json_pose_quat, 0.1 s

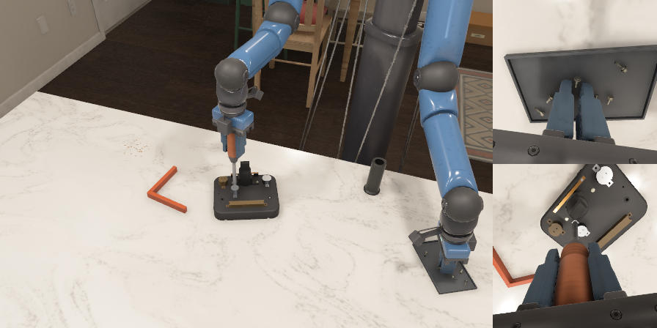R 537 -12 938, 1 1 -100, -26 97 1, 32. L 313 527 777, -11 11 -99, -74 -67 0, 10. Base. Camera 1082 658 1674, -49 -55 -68, -75 66 0
{"right": {"position": [0.537, -0.012, 0.938], "rotation": [0.004, -0.129, 0.992, 0.003], "gripper": 0.032}, "left": {"position": [0.313, 0.527, 0.777], "rotation": [0.029, -0.912, 0.403, 0.072], "gripper": 0.010}, "base": [0.000, 0.000, 0.000]}

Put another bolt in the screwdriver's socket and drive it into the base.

{"right": {"position": [0.537, -0.011, 0.937], "gripper": 0.000}, "left": {"position": [0.313, 0.528, 0.776], "rotation": [0.030, -0.912, 0.403, 0.076], "gripper": 0.000}}
